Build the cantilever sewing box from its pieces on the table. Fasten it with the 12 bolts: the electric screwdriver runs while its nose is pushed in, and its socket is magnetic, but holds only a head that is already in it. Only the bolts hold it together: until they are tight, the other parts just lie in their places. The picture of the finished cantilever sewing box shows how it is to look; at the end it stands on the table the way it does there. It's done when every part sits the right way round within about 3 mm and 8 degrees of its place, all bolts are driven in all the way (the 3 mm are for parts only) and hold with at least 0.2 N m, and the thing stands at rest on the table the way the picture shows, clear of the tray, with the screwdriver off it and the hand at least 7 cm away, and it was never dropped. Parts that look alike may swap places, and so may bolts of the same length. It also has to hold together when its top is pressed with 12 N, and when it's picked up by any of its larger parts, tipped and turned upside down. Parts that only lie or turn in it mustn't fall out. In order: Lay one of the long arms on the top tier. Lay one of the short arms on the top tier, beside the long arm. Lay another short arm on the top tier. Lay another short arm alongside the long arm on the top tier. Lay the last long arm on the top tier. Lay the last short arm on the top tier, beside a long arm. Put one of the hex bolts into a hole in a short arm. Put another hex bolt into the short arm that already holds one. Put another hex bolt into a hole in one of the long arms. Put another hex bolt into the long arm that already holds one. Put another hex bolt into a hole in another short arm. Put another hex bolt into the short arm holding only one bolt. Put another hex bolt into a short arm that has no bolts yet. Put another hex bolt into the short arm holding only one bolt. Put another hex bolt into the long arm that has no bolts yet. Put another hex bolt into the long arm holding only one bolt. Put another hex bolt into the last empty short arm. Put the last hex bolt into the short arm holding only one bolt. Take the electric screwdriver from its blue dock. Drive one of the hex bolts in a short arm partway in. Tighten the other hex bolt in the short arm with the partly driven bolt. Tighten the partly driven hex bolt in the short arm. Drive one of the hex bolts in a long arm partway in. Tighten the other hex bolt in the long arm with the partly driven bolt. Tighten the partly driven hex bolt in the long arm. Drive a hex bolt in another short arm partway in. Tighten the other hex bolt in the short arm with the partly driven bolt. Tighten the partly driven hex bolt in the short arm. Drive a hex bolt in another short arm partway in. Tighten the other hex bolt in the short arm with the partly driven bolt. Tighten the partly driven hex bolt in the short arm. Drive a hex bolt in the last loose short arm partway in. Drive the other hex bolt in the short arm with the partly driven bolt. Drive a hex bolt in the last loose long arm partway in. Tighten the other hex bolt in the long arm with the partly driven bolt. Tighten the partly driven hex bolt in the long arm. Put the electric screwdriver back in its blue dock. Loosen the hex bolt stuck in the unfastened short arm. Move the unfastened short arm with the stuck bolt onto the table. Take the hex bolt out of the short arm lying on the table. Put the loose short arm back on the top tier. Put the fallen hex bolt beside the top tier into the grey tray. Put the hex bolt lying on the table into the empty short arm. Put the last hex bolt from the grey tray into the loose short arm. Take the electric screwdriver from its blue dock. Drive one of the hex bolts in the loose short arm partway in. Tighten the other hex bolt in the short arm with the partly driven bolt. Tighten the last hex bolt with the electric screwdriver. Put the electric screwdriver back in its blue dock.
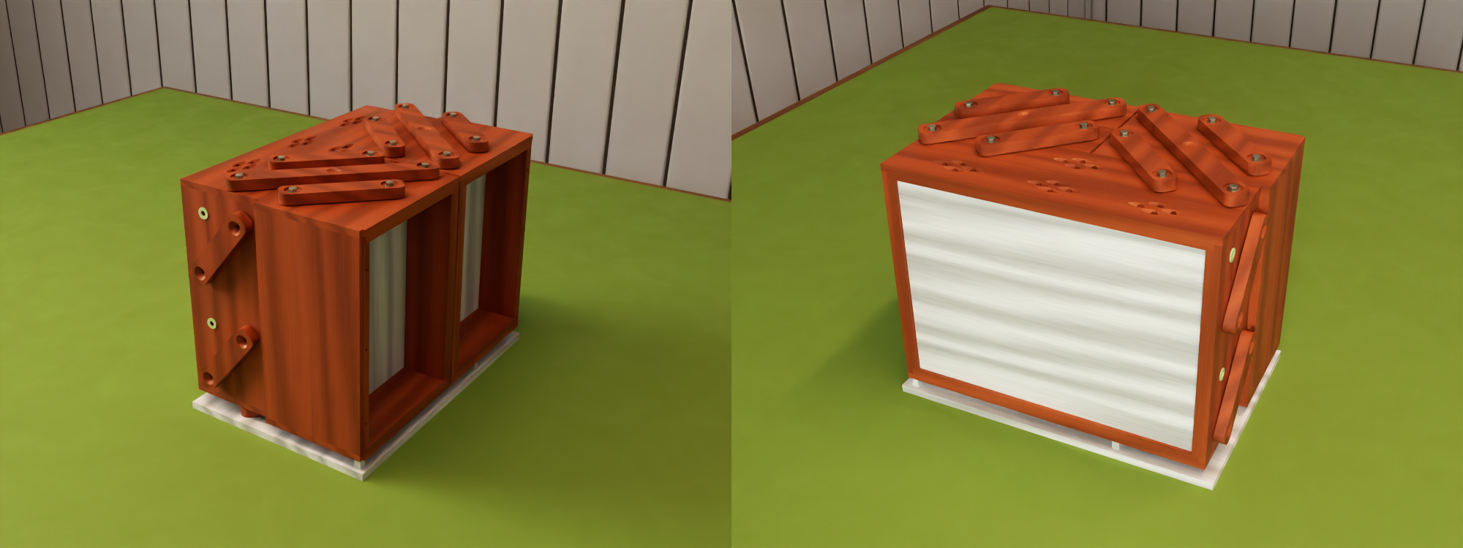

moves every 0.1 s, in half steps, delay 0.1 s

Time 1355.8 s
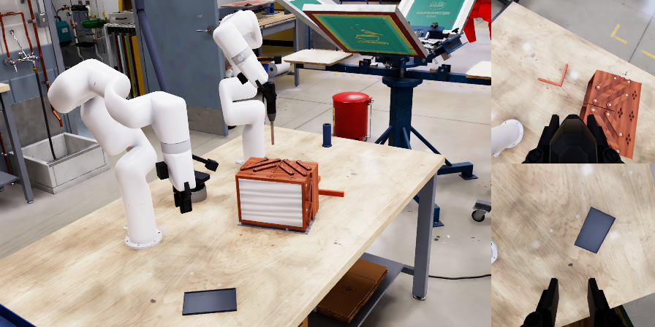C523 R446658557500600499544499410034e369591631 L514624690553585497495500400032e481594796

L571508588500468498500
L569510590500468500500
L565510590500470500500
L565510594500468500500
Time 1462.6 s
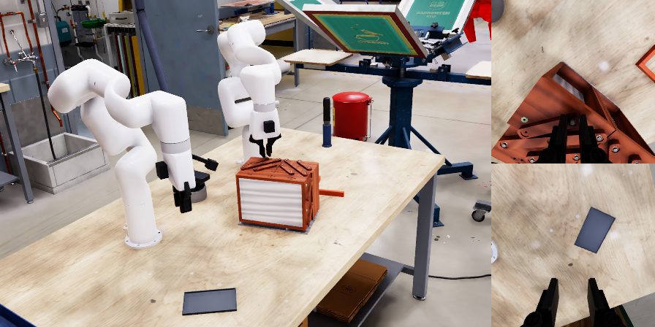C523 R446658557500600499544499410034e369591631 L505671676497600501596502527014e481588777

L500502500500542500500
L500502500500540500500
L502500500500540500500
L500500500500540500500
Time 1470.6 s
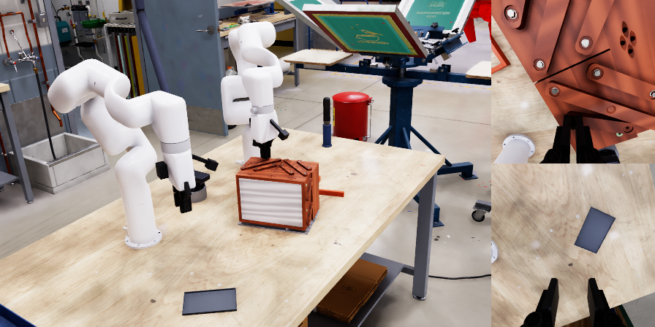C523 R446658557500600499544499410034e369591631 L504673675501600500429501429006e491588779

L500500500500462500500
L500498500500460500500
L500498500500460500500
L500498500500458500500
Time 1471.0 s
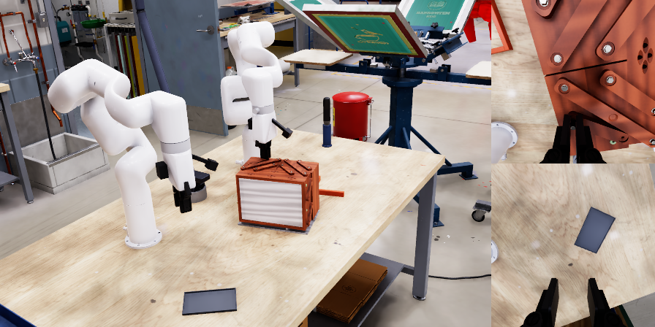C523 R446658557500600499544499410034e369591631 L504673675501600501449501414006e490588779

L500498500500458500500
L500498500500458500500
L502498500500458500500
L502498500500460500500
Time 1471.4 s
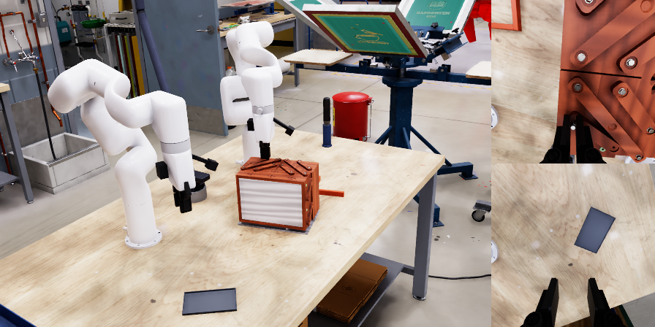C523 R446658557500600499544499410034e369591631 L504673675500600501476501403006e489588779

L502498500500458500500
L502498500500458500500
L502498500500458500500
L502498500500460498500
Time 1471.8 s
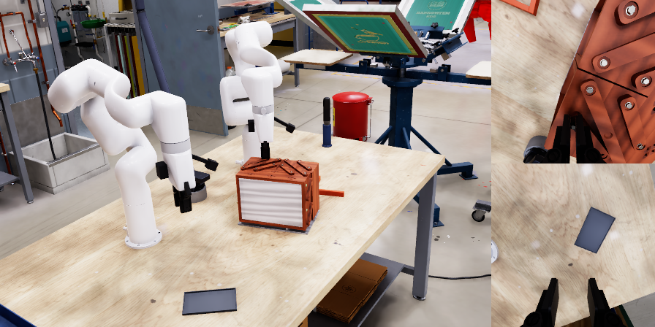C523 R446658557500600499544499410034e369591631 L504673675499600501505501400006e488588778

L502498500500460498500
L502498500500460500500
L502498500500460500500
L500498500502458500500
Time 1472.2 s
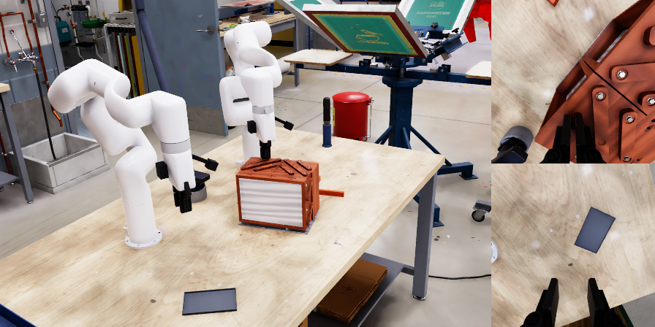C523 R446658557500600499544499410034e369591631 L504673675499600500533501405006e487588778

L500498500502458500500
L500498500500460500500
L500498500500460500500
L500498500500458500500
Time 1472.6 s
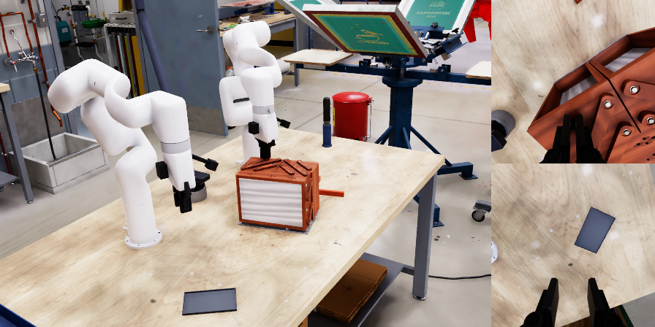C523 R446658557500600499544499410034e369591631 L504673675499600501558501419006e486588778

L500498500500458500500
L500498500500460498500
L500498500500460500500
L500498500500460500500
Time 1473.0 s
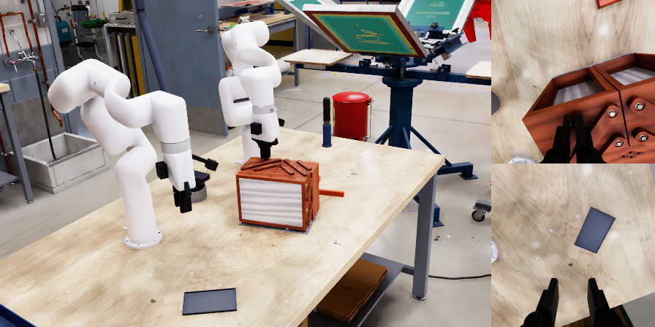C523 R446658557500600499544499410034e369591631 L504673675499600501579501439006e484588778

L500498500500460500500
L500498500500460500500
L500498500500458500500
L500498500500458500500
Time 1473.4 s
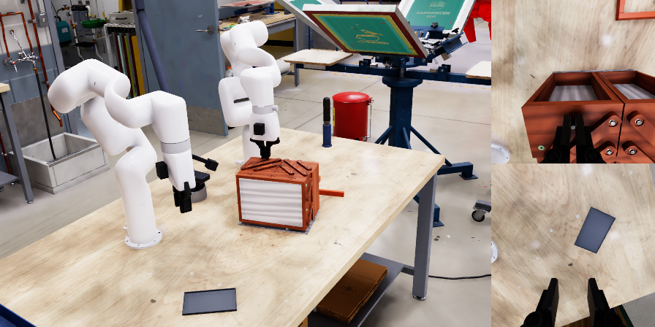C523 R446658557500600499544499410034e369591631 L504673675499600500593501463006e483588777

L500498500500460500500
L500500500500460500500
L500498500500458500500
L500498500500458500500
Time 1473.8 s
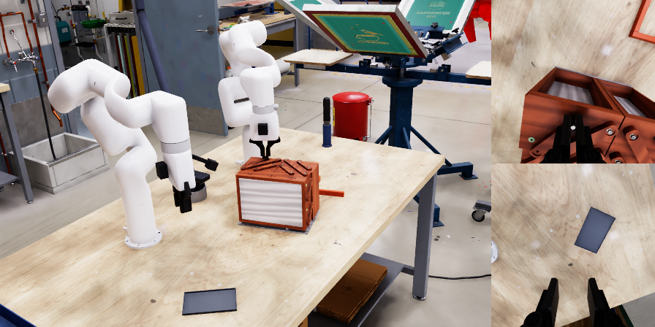C523 R446658557500600499544499410034e369591631 L504673675499600500600501491006e482588777

L500498500500460500500
L500498500500460500500
L500498500500460500500
L500498500500460500500
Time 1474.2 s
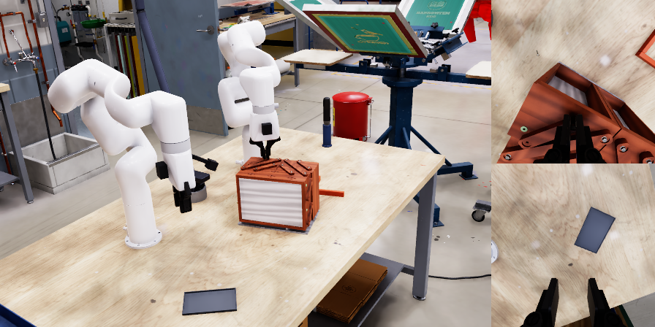C523 R446658557500600499544499410034e369591631 L505673675499600500598501521006e481588777

L500498500500458500500
L500498500500458500500
L500498500500458500500
L500498500500460500500
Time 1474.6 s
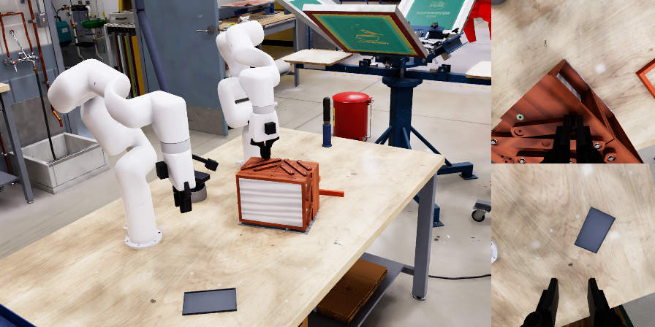C523 R446658557500600499544499410034e369591631 L505673676499600500588501548006e479589777

L500498500500460500500
L500498500500460500500
L500498498500458502500
L500498498500458500500
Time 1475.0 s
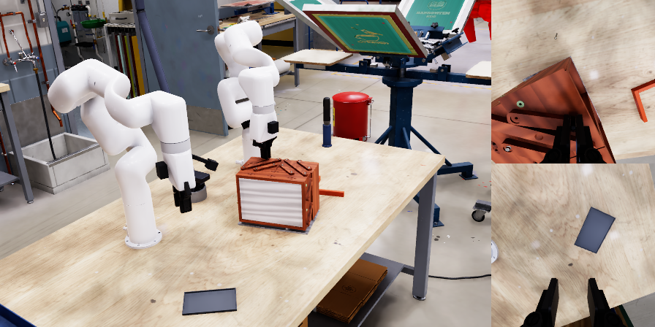C523 R446658557500600499544499410034e369591631 L505673676499600499571501570006e478589777

L498498498500460500500
L498498500500460500500
L498498500500460500500
L498498500500460500500
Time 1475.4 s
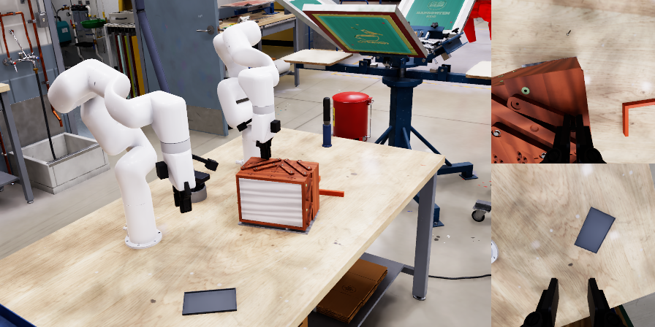C523 R446658557500600499544499410034e369591631 L505673676499600500548501588006e476589776

L498498498500460502500
L498498498500460502500
L498498498498460500500
L498498498498458500500
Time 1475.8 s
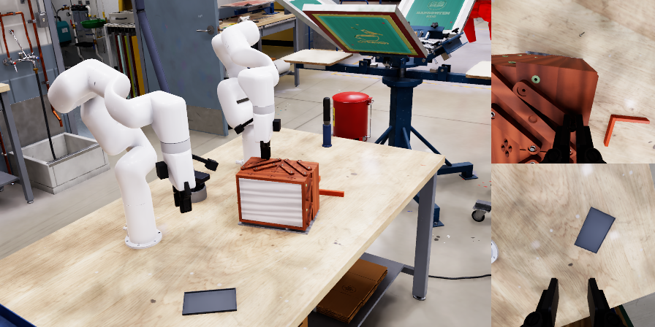C523 R446658557500600499544499410034e369591631 L505673676499600500521500598006e475589775

L498498498500458500500
L500498498500458500500
L500498498500460500500
L500498498498460500500
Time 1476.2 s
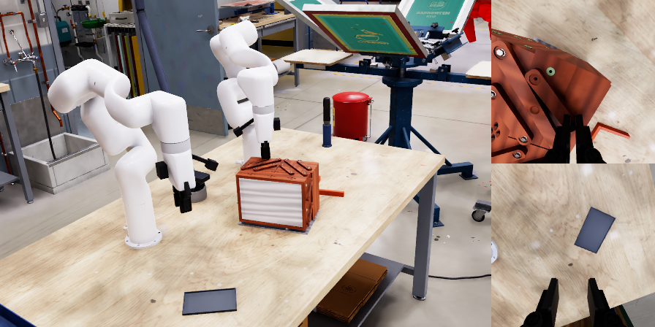C523 R446658557500600499544499410034e369591631 L504673676500600500492500600006e473590775

L500498498498460500500
L500498498498460500500
L500498498500458500500
L500498498500460500500
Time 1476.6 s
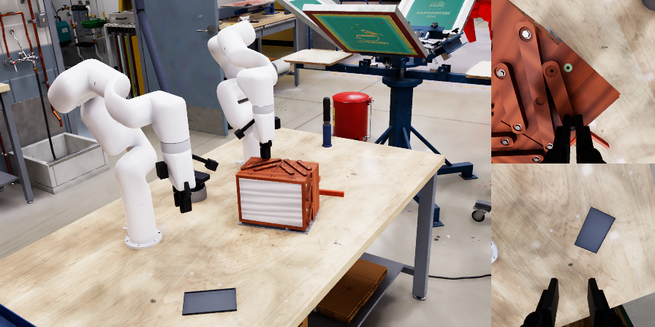C523 R446658557500600499544499410034e369591631 L504673676500600499464501593006e471590775

L500498500500460500500
L502498500500460500500
L502498500500458500500
L502498500500458500500
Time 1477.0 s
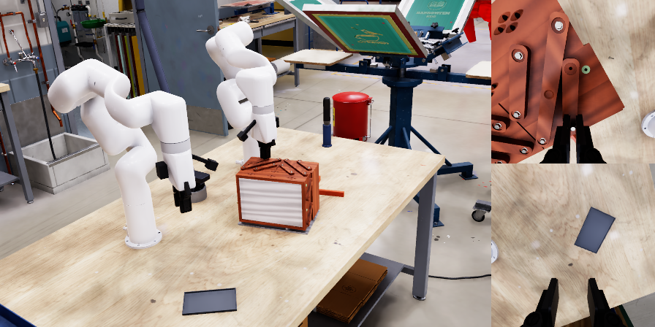C523 R446658557500600499544499410034e369591631 L504673676500600499439501580006e468591774

L500498500500464500500
L500498500500472500500
L500498500500476500500
L500498500500478500500
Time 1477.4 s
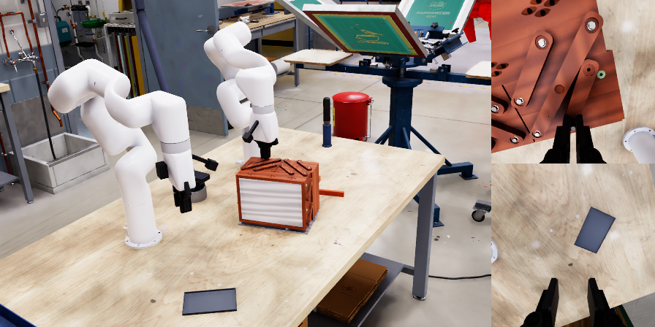C523 R446658557500600499544499410034e369591631 L504673676500600499421500562006e467592774

L500498500500484500500
hold
hold
hold
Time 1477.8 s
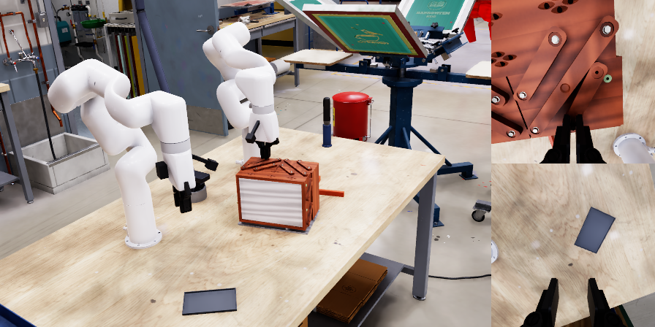C523 R446658557500600499544499410034e369591631 L504673676500600499415500552006e466592773

hold
hold
hold
hold
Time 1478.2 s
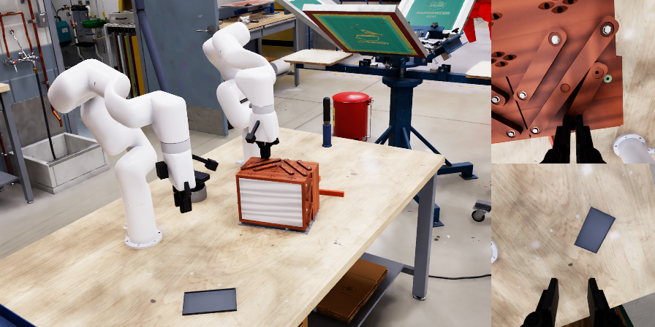C523 R446658557500600499544499410034e369591631 L504673676500600499415500552006e466592773

hold
hold
hold
hold
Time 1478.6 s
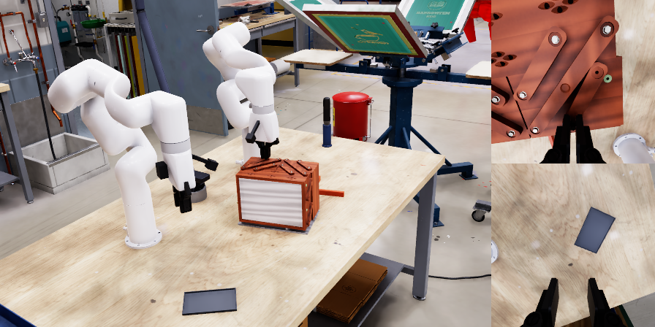C523 R446658557500600499544499410034e369591631 L504673676500600499415500553006e466592773

hold
hold
hold
hold
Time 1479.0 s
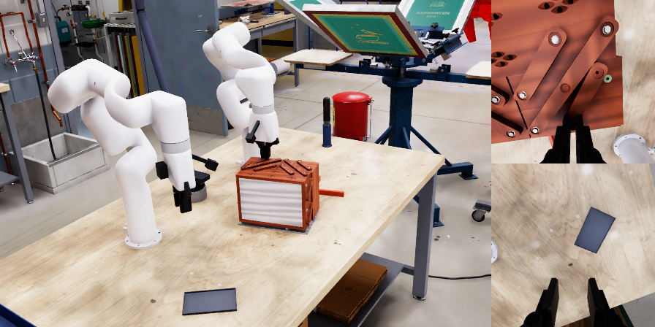C523 R446658557500600499544499410034e369591631 L504673676500600499415500553006e466592773

hold
hold
hold
hold
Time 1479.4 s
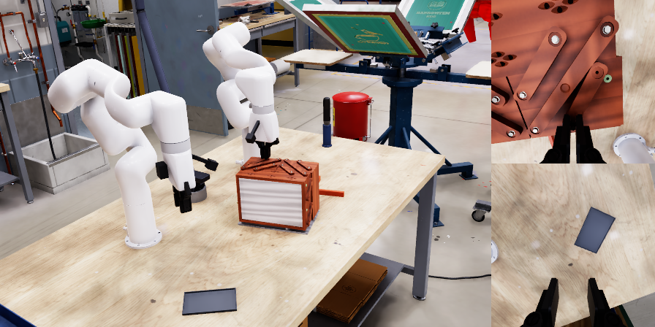C523 R446658557500600499544499410034e369591631 L504673676500600499415500553006e466592773

hold
L500496500
hold
hold
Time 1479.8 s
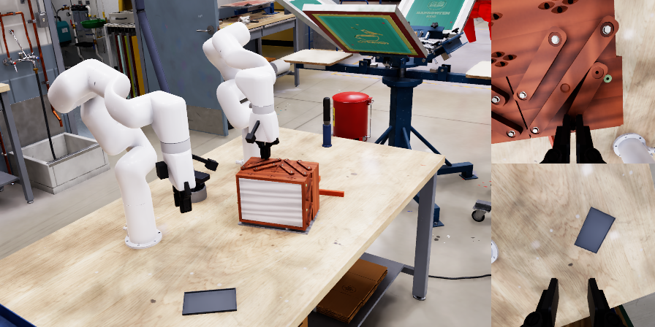C523 R446658557500600499544499410034e369591631 L504673676500600499415500553006e466592773

hold
hold
hold
hold
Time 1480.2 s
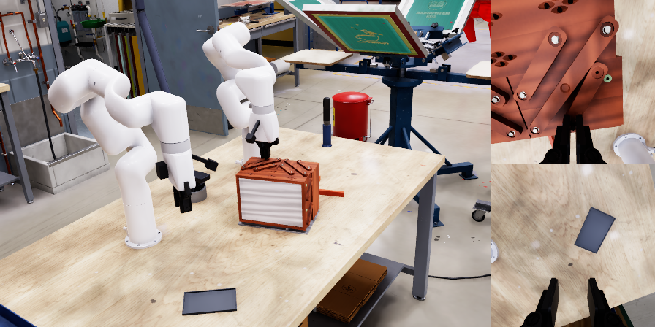C523 R446658557500600499544499410034e369591631 L504673676500600499415500553006e466592773

hold
hold
hold
hold
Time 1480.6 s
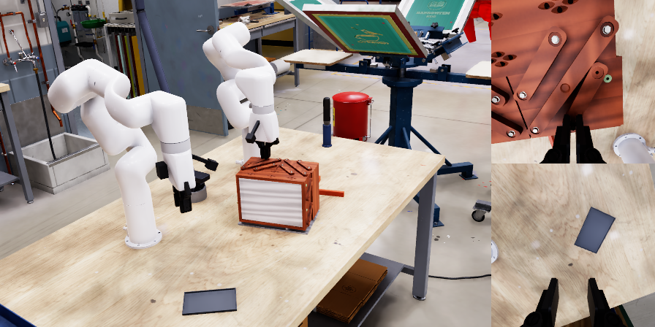C523 R446658557500600499544499410034e369591631 L504673676500600499415500553006e466592773

hold
hold
hold
hold
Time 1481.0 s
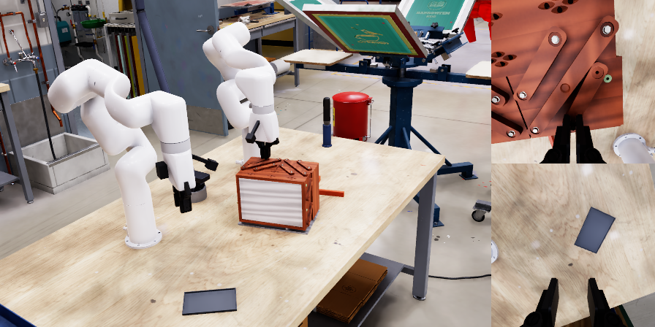C523 R446658557500600499544499410034e369591631 L504673676500600499415500553006e466592773

hold
hold
hold
hold
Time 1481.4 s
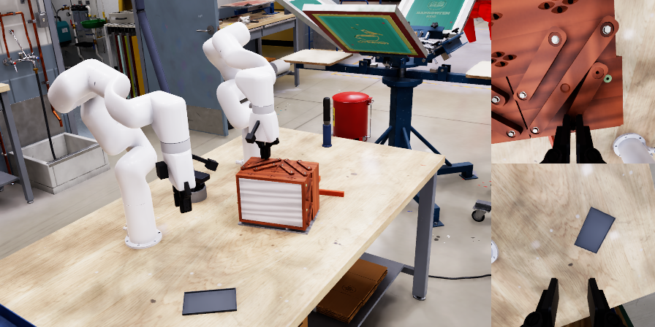C523 R446658557500600499544499410034e369591631 L504673676500600499415500553006e466592773

hold
hold
hold
hold
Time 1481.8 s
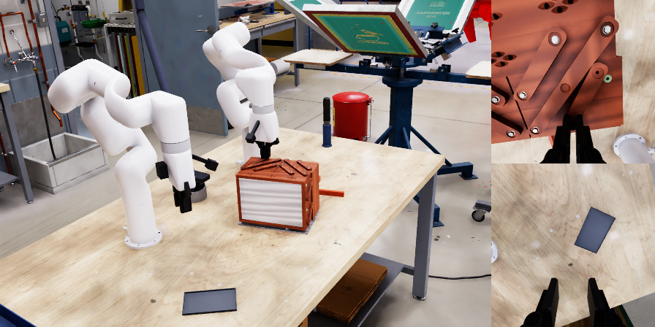C523 R446658557500600499544499410034e369591631 L504673676500600499415500553006e466592773

hold
hold
hold
hold
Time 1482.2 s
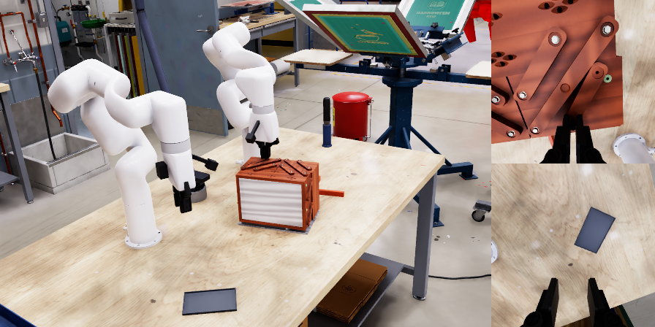C523 R446658557500600499544499410034e369591631 L504673676500600499415500553006e466592773

hold
hold
hold
hold
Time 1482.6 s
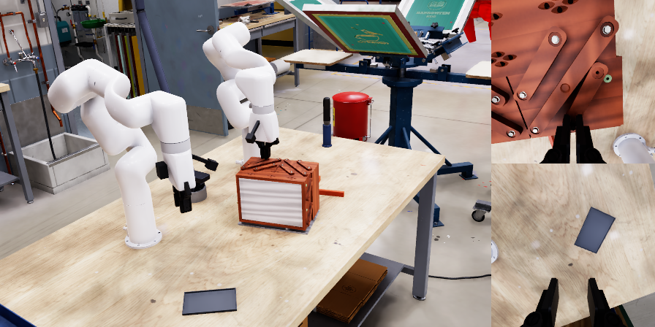C523 R446658557500600499544499410034e369591631 L504673676500600499415500553006e466592773

hold
hold
hold
hold
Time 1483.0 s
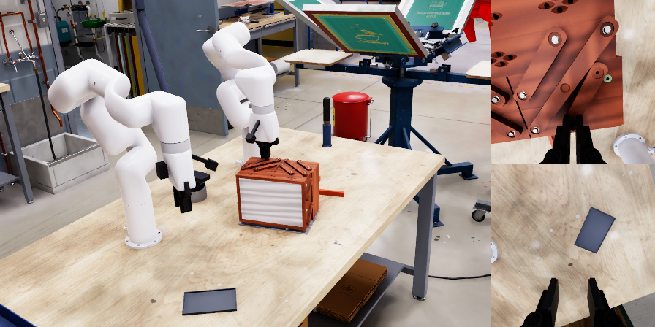C523 R446658557500600499544499410034e369591631 L504673676500600499415500553006e466592773

hold
hold
hold
hold
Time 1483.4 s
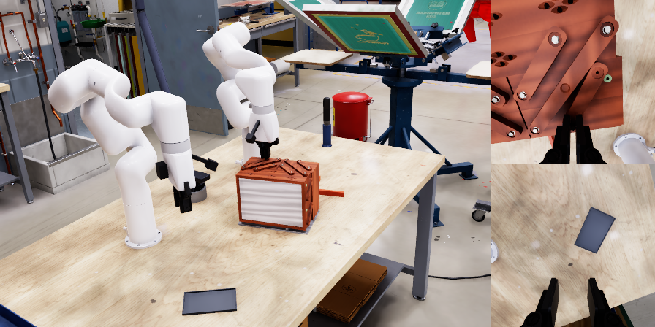C523 R446658557500600499544499410034e369591631 L504673676500600499415500553006e466592773

hold
hold
hold
hold
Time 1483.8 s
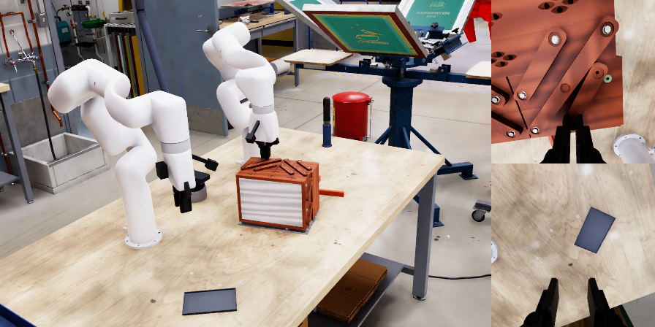C523 R446658557500600499544499410034e369591631 L504673676500600499415500553006e466592773

hold
hold
hold
hold
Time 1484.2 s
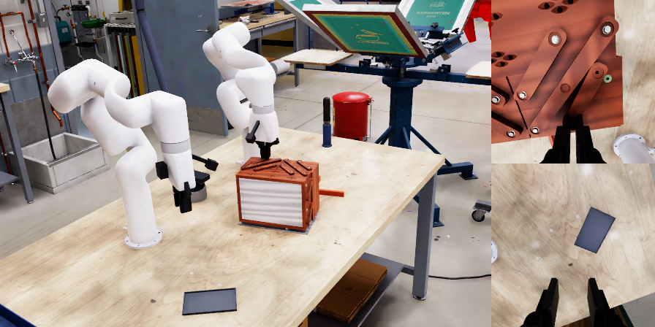C523 R446658557500600499544499410034e369591631 L504673676500600499415500553006e466592773

hold
hold
hold
hold
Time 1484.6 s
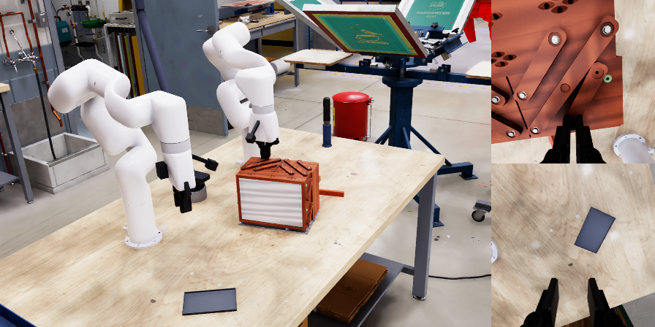C523 R446658557500600499544499410034e369591631 L504673676500600499415500553006e466592773

hold
hold
hold
hold
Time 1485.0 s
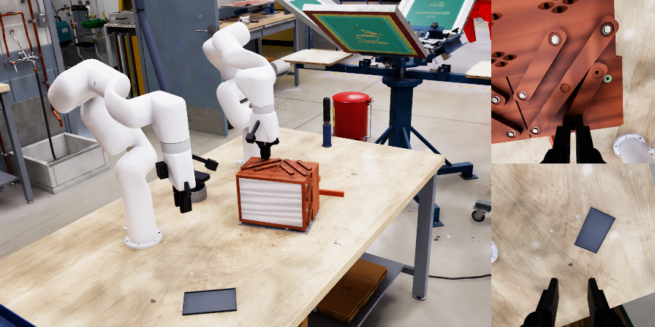C523 R446658557500600499544499410034e369591631 L504673676500600499415500553006e466592773

hold
hold
hold
hold
hold
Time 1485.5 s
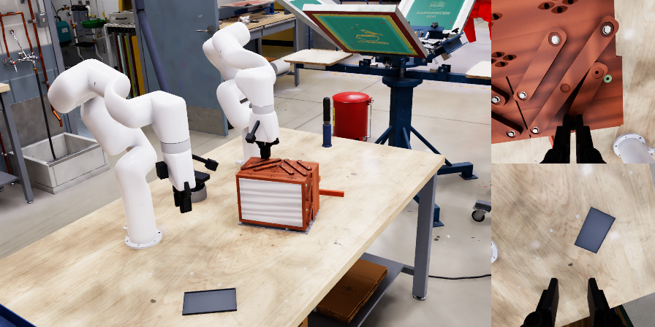C523 R446658557500600499544499410034e369591631 L504673676500600499415500553006e466592773

hold
hold
L500498500
hold
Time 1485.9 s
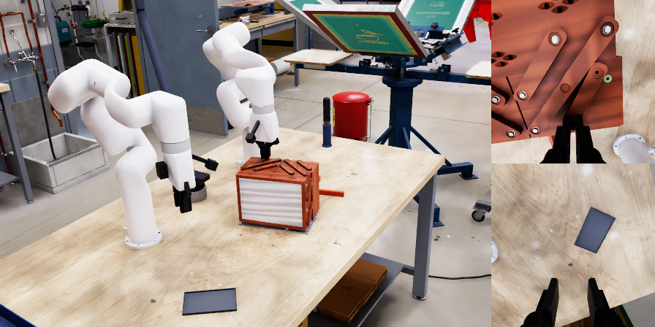C523 R446658557500600499544499410034e369591631 L504673676500600499415500553006e466592773

L500498500500500500514
L500498500500500500510
hold
hold
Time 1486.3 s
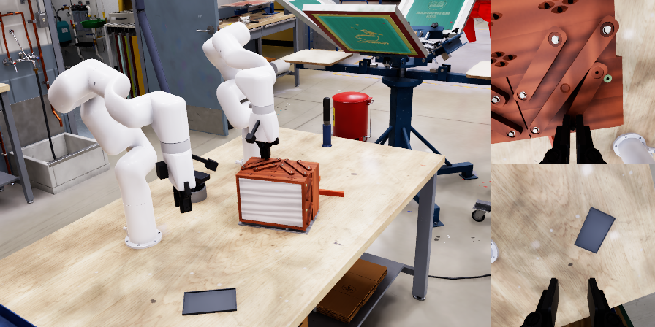C523 R446658557500600499544499410034e369591631 L504673676500600499415501553010e466592773

hold
hold
hold
hold
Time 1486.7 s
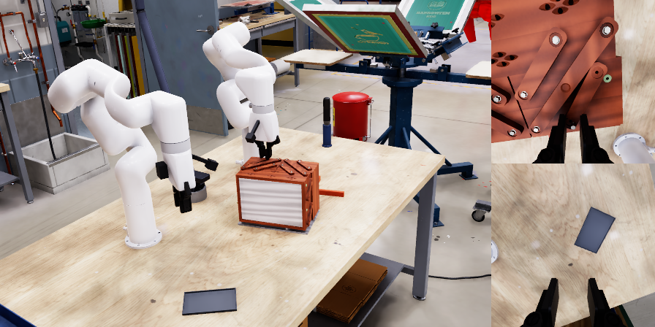C523 R446658557500600499544499410034e369591631 L504673676500600499415501553016e466592773

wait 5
L500496500
L500490500
L502488500500500498500
hold
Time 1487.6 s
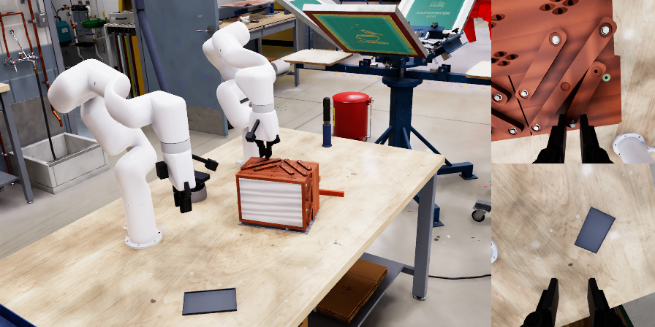C523 R446658557500600499544499410034e369591631 L504672676500600499415501553016e465592773

hold
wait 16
L500500500500506500500
L498500500500514500500
L498500500500524500500
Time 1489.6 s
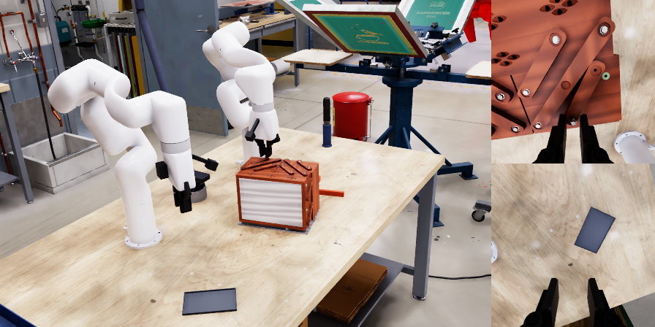C523 R446658557500600499544499410034e369591631 L504671676501600499416501555016e465592774

L500500500500532500500
L500500500500538500500
L500500500500540500500
L500500500500540500500
